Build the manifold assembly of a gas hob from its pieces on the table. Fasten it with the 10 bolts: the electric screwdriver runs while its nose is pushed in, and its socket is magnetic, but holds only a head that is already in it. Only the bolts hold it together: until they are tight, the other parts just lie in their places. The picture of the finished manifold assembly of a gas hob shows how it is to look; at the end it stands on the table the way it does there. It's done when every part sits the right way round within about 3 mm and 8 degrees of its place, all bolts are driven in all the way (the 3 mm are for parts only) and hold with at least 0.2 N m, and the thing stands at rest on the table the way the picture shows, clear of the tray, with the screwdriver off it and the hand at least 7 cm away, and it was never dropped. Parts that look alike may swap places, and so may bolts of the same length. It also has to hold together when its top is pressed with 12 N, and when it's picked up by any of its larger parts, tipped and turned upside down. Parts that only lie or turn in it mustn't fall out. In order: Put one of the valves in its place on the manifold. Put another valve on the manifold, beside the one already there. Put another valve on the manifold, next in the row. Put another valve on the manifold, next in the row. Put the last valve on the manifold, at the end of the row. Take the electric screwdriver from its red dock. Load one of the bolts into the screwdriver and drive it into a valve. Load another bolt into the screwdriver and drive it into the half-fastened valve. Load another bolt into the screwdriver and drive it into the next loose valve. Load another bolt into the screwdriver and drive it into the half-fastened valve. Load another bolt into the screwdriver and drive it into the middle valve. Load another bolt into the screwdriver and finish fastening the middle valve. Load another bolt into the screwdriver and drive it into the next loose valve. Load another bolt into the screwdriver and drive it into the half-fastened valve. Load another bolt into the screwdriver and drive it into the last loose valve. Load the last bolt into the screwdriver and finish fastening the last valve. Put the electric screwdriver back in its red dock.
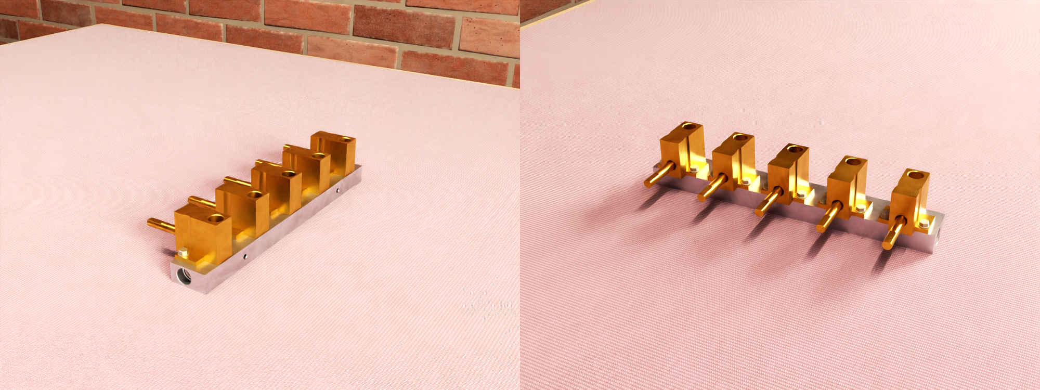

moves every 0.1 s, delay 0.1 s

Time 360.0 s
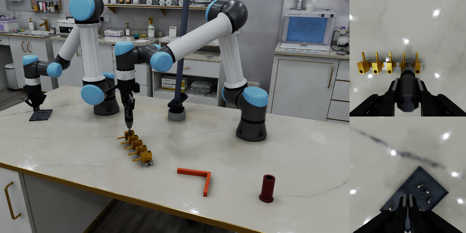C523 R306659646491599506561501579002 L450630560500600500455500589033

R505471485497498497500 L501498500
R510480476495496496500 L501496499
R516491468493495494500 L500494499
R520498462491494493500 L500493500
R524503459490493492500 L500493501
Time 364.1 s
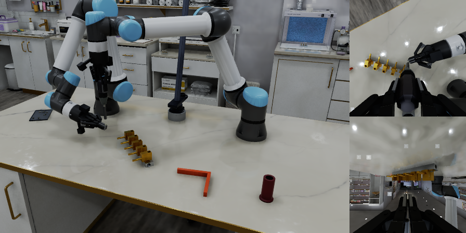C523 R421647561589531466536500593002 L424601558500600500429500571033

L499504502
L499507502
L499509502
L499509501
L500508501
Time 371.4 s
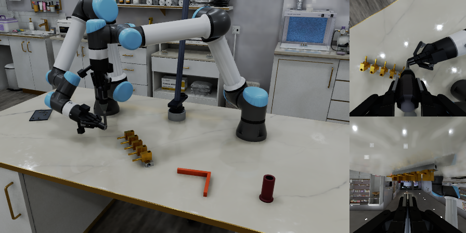C523 R421647561589531466536500593002 L423608559500600501432500573033

R500500500500500500511
hold
hold
R498499500
R495498501
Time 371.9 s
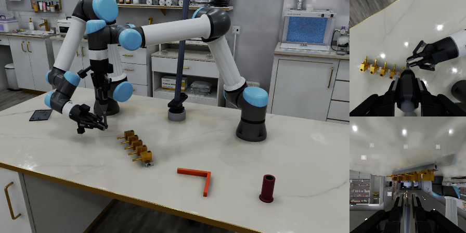C523 R421647561589531466536500593017 L423609559500600500432500573033

R489498503499500500500 L500498500
R482498505498500502500 L500497501
R475498505496499505500 L500496501
R468498505493498507500 L500494500
R463499506491498509500 L501494499
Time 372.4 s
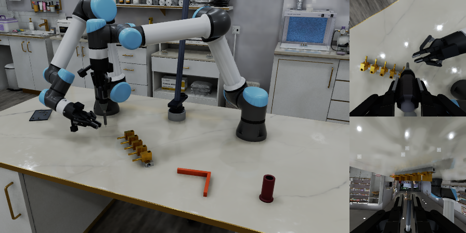C523 R409646563587534464535509593017 L423608559500600500432500573033

R461500506489498512500 L502493499500501500500
R461501506488497514500 L505494498500502500500
R460502507489496515500 L508496497500502500500
R460503510490496515500 L512499496500503499500
R459504513490496516500 L515501494500505499500
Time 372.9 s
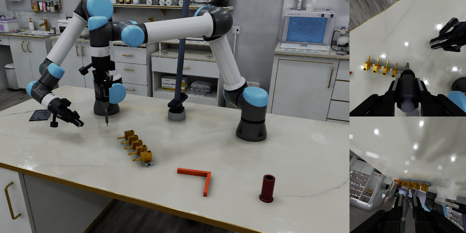C523 R388646567579547460525536590017 L427606558500600500435500576033

R457505515491496517500 L518503493500505500500
R456504516492496517500 L519504494500505500500
R456503519493495516500 L519504496500505500500
R456502522494495517500 L519503496500505500500
R457502525494494517500 L519503495500505500500
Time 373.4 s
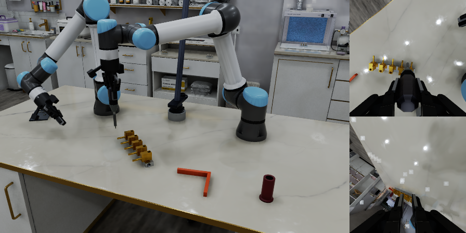C523 R364648577565562457504554584017 L437608555500600501443500582033

R458501527495494517500 L519504495500506500500
R460501527497494517500 L519505496500506499500
R462500527498494517500 L520504497499505499500
R466501529499493517500 L520504497499504500500
R469502532500493517500 L518505498500504500500
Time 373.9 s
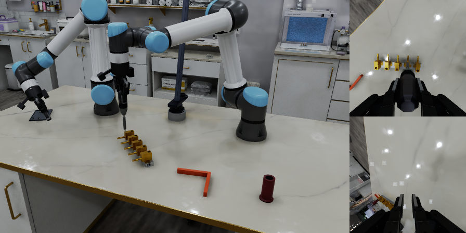C523 R343648592549577458478557579017 L448611553500600500451500587033

R472503534501493518504 L515507499500504500500
R476503533502492518500 L512508499500503500500
R478502533503492517500 L508509498500502499500
R480502535504492517500 L504510498500501499500
R480501537506492517500 L501510500
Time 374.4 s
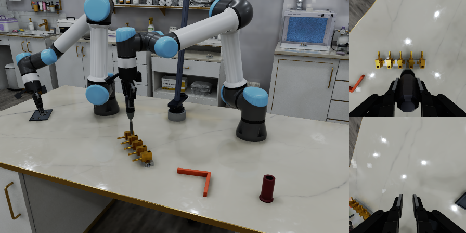C523 R330650611528590465450544575021 L453617552501600500456500590033

R481499538507492517500 L501509501
R482497539508492516500 L500508501
R483496540509493515503 L500507500
R483496539510493514500 L500506500
R484499539511493513496 L500505500
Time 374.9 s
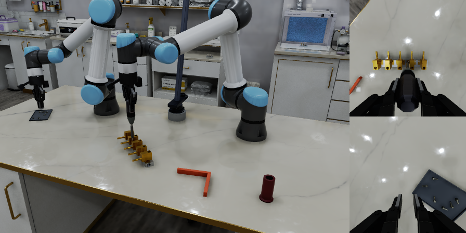C523 R320648632505598480431518570024 L453621552501600500456500590033

R487505534510494511500 L500504501
R491514524507496508500 L501504501
R494520514505498505500 L501503501
R497524505 L500503500
R498521501502499501500 L499502500
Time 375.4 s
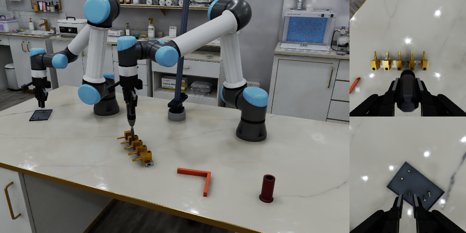C523 R315656644494599491425502567020 L454624552500600500456500590033

R499515499 L500501500
R500509499 L500500500
R500504500
R500501500
hold
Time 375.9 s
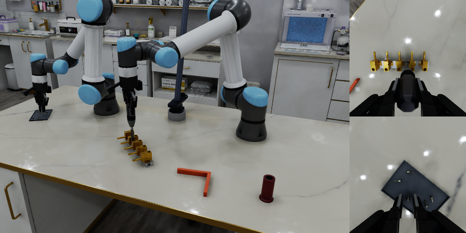C523 R315661643494599492425501566020 L454625552501600500456500590033

hold
hold
hold
hold
hold
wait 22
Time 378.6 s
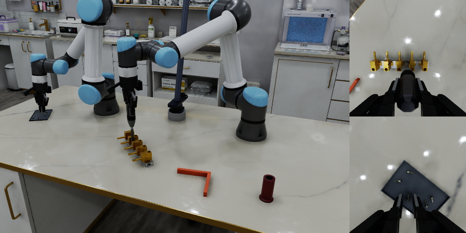C523 R315661643494599492425500566020 L454625552501600500456500590033

hold
hold
hold
hold
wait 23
R500500500500500500503
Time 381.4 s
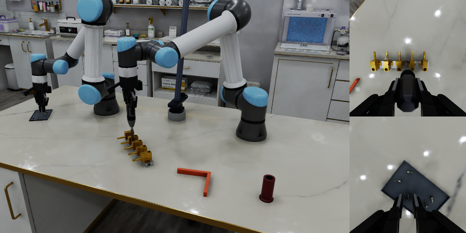C523 R315661643494599492425501566020 L454625552501600500456500590033

R500501500500501500503 L499500500
R500502500500501500490 L499501501
R500503500500500500500 L499501501
R500505501500500500496 L499502501
R500505501 L500502500
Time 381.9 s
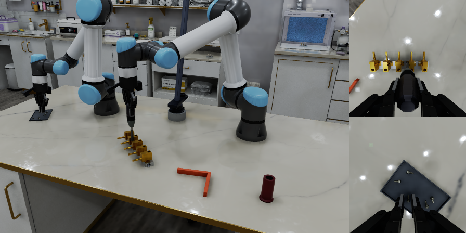C523 R315662643494599492425501567011 L453626553500600500456500590033

R500505501 L500502500
R500504501 L500502500
R500503500 L500502500
hold
R500500500500500500503 L500499499
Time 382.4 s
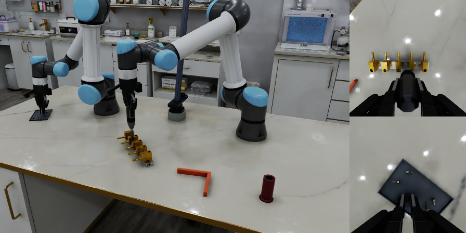C523 R315664644494599492425501567011 L453627553501600500456500590033

R500500500500500500503
R500500500500500500495
hold
hold
hold
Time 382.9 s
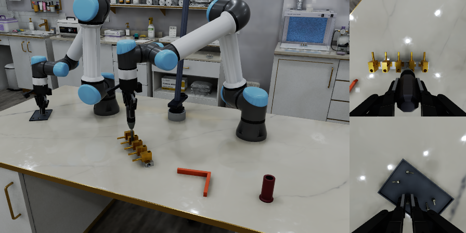C523 R315664644494599492426501567009 L453627553501600500456500590033

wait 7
R500501500 L500500500
R499502500 L500501500
R500503500 L500503500
R500504500 L500504499
R500504500 L500503499
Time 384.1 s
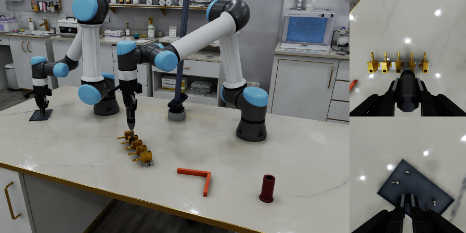C523 R315665644494599492425501567009 L453628553501600501456500590033

R500504500 L500503500
R500503499
R500503499 L500503500
R499502500 L500503500
hold
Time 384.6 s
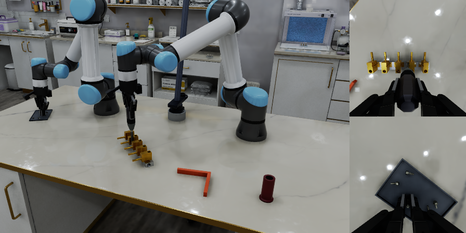C523 R315666644494599492426500567009 L453629553501600501456500590033

L500503500
hold
R500502500499500500495 L500504500
R500502500499500500495 L500504500499500501500
hold
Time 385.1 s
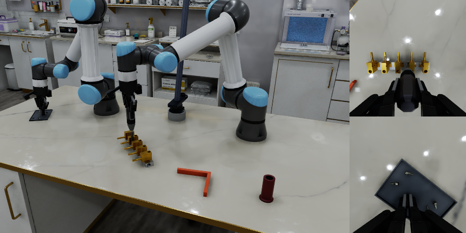C523 R315666644494599492426501567002 L453629553501600501456500590033

hold
hold
L500503500
hold
L500503500
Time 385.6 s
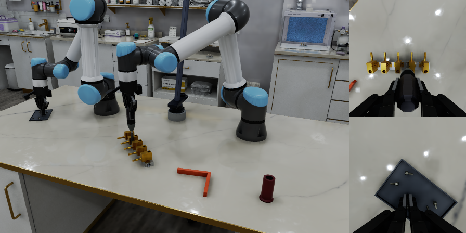C523 R315666644494599492426501567002 L453629553501600500456500590033

hold
L500503500
L500504501
hold
hold
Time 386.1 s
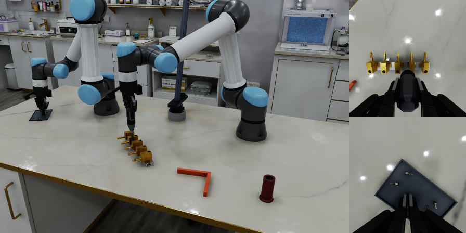C523 R315666644494599492426501567002 L453630553501600500456500590033

L500503499
L500504499
hold
hold
hold
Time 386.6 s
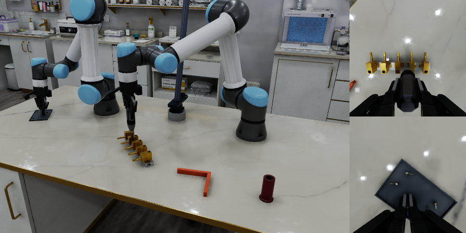C523 R315666644494599492426501567002 L453630553501600500456500590033

hold
hold
hold
hold
hold
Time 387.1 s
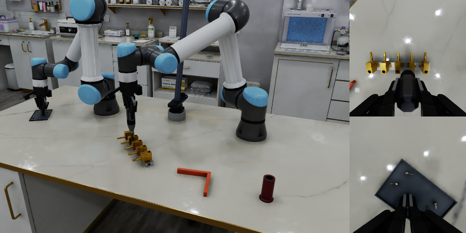C523 R315666644494599492426501567002 L453630553501600500455500590033

hold
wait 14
R501498501 L500502500
R501493501 L500501500
R500484501 L500501500
R500475500 L500500500
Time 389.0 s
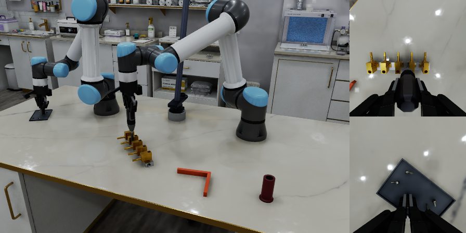C523 R315663644494599491426501567002 L453630553501600500456500590033

R501467497 L500498500
R503465492498501499500 L500497500
R506471483496502497500 L500496500
R510480474494503494500 L500494500
R514489464492504492500 L500493499
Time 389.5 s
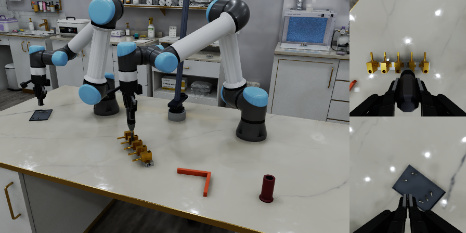C523 R318648637497599486428507569002 L453628553500600500456500590033

R519497457491506490500 L500493499
R523501454490507488500 L501492499
R526500453490507487500 L501489499
R528499455491506486500 L500486498
R531498457493507486500 L500483499
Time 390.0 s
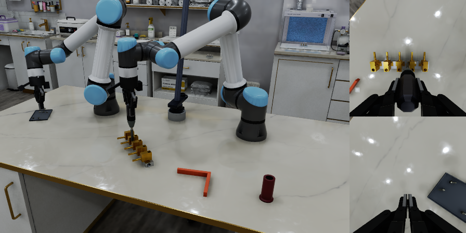C523 R330647613515594471440532573002 L453623552500600500456500590033

R534498458494507485500 L499479500
R536496460494507484500 L498477500500501500500
R536494463495507483500 L495479501501503500500
R535492466497507483500 L491482501501505500500
R535492467498507482500 L486484502500506499500
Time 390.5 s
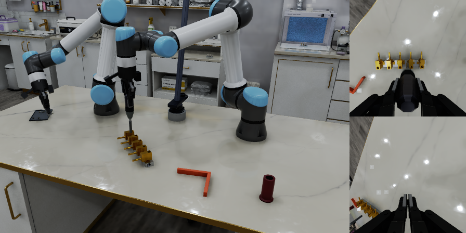C523 R349644592536585461463552577002 L451613552500600500459500591033

R536494468499507482500 L482486502500508500500
R537498471500507482500 L479487502500509500500
R538501474501506482500 L479489502500509500500
R539504475503506481500 L479488503500509500500
R538504477504506481500 L478489503500509501500
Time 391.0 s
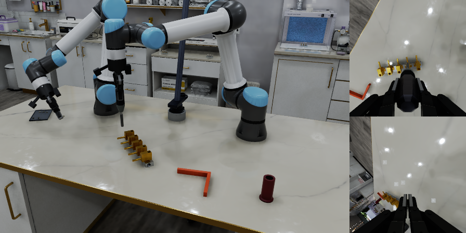C523 R370643576557571458491557582002 L440606554501600500475500597033

R537503481505506482500 L479489504500509501500
R537503483506506483500 L480490505500509500500
R537503484506505483500 L481490506500510500500
R536503486507505483500 L482491505500509500500
R535503488508504483500 L484490505500509500500
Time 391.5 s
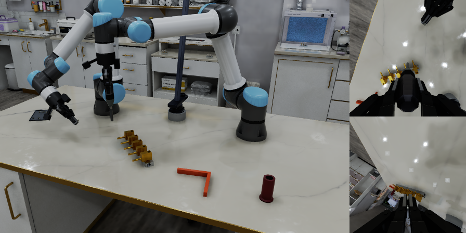C523 R390645567572555459516545588002 L429601556500600500492500600033

R535503489509504484500 L486491506501509500500
R535503491510504485500 L488493506501507501500
R537504493511504484500 L490497505500505500500
R535504494511504485500 L493501502500504500500
R534504495511503486500 L496504501
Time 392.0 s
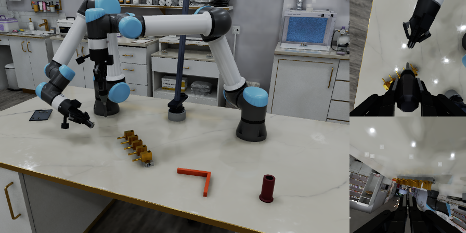C523 R410646562584541463531520593002 L423599559501600500505500600033

R529504496510502487500 L499505501
R524503497509502489500 L500505501
R517502498506502493500 L500502500
R511501499504501496500 L500501500
R505500499
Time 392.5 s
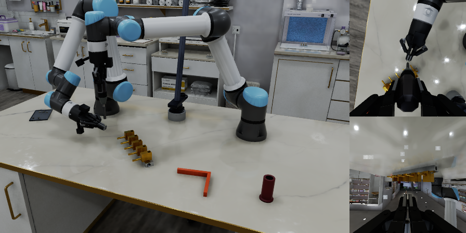C523 R421647561588532466536501593002 L423601559500600501505499600033

R501499499501500499500
R500500500
hold
hold
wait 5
L501501500
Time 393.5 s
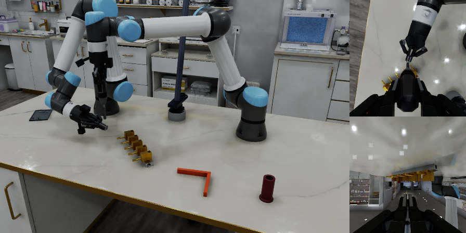C523 R422647560589531466536500593002 L423601559500600501505499600033

L501503500
L501507500500498500500
L502510500
L502510499500498500500
L501508499
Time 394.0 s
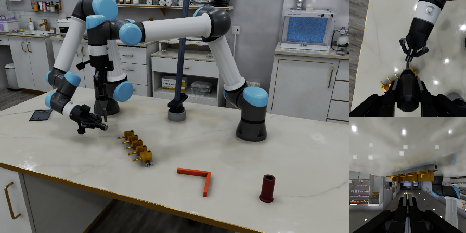C523 R422647560589531466536500593002 L424606559500600501503499600033

R500499500 L500506500
L501504500
L501502500
L500501500
L499501499
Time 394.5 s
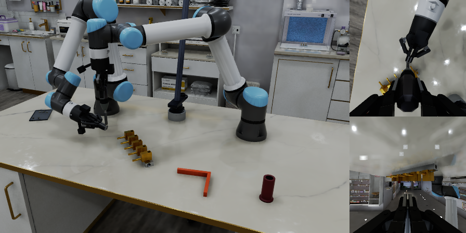C523 R422647560589531466536500593002 L424608559500600501502499600033

L500501498
L501501499
L502501501
L501501502499500500500
L500501503
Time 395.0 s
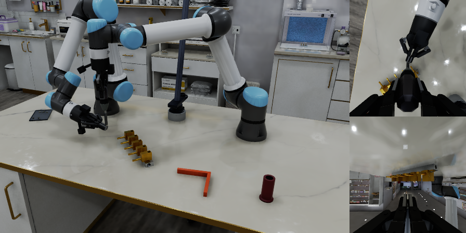C523 R422647561589532466536500593002 L424608559500600500502500600033

L498500502
L498500501
L498500500
L499500499
L500500499500506500500
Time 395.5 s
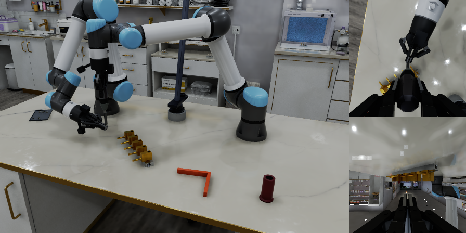C523 R422647560589531466536500593002 L424608559501600500502500600033

L501500500500513501500
L501500500500516501500
L500499500500515500500
L499500500500506500500
L500498500499495500500
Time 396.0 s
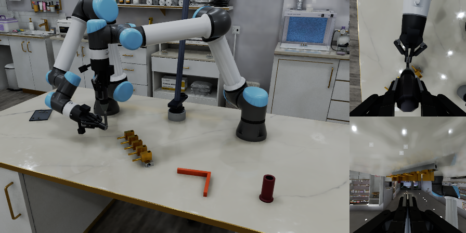C523 R422647560589531466536500593002 L424608559500600501524499597033

L500499500500490500500
L500499499500489500500
L501498499500489500500
L501498500499490500500
L500499500
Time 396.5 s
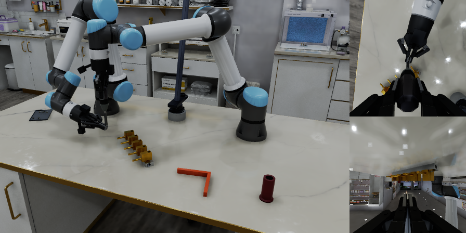C523 R422647560589531466536500593002 L424608559500600500505500600033

L500500500500501500500
L500500500500503500500
hold
hold
hold
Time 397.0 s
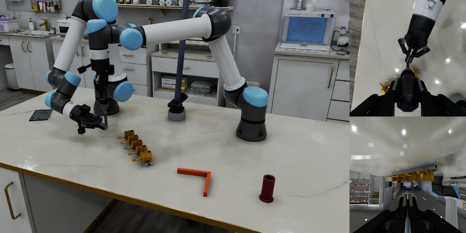C523 R422647560589531466536500593002 L424609559500600500506500600033

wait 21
R500500500499500500511
hold
hold
hold
hold
R498499501
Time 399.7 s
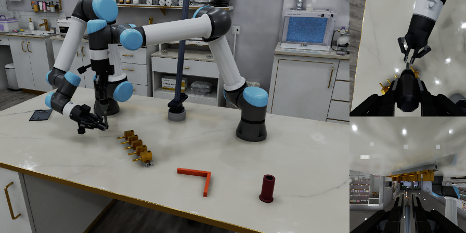C523 R422647560589531466536500593017 L424609559500600500506500600033

R494498502
R489496503
R484495505498499502500 L500498499
R481495505495498504500 L500497499
R480496505492497506500 L500495500
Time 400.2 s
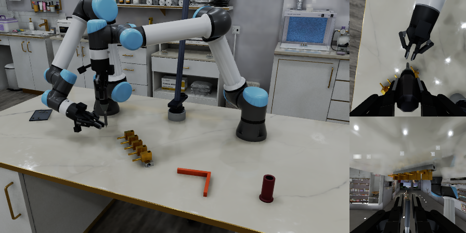C523 R415645563588532465535505594017 L424608559500600500506500600033

R479497504489496508500 L500494500
R479498503487495509500 L500493500
R479499503486495510500 L501493500
R480499503486495510500 L502494499500499500500
R480498503486494511500 L504496498500498500500
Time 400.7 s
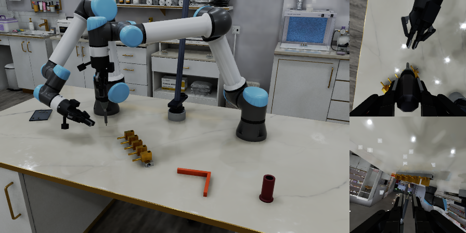C523 R403644565585539464524533591017 L424605559500600500506500600033

R479498504487494511500 L507499497500496500500
R479498505487494511500 L510500496500495500500
R479498506487493511500 L511501494500495499500
R479499506487493512500 L511502493500495499500
R479499505488493512500 L511502493500494500500
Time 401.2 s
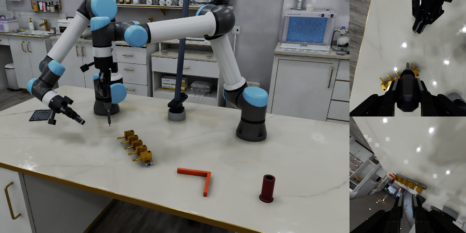C523 R391643567580547463503559581017 L429606556501600500497500600033

R480499506488493511500 L511501494500494500500
R479498507488493511500 L512501495500495500500
R479498507488492512500 L512501495500495500500
R478498507489492512500 L511501495500494500500
R479498508489492512500 L512502496500494500500
